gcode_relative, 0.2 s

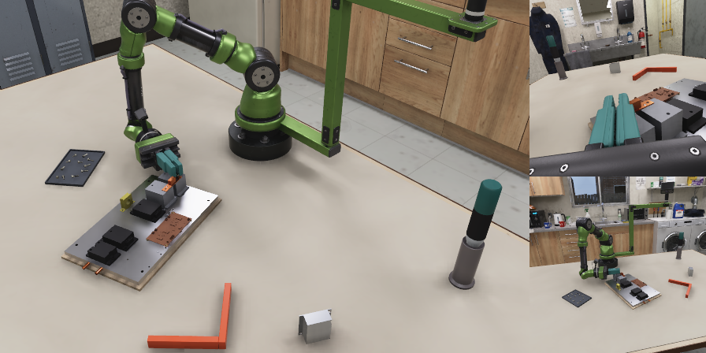R 291 36 75, 14 99 3, 99 -15 3, 6. Camera 781 890 757, -54 -60 -59, -74 67 0

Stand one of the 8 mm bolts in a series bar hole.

G91 G1 X0.0 Y0.0 Z-0.1 A0.3 B0.4 C0.0 S20.2
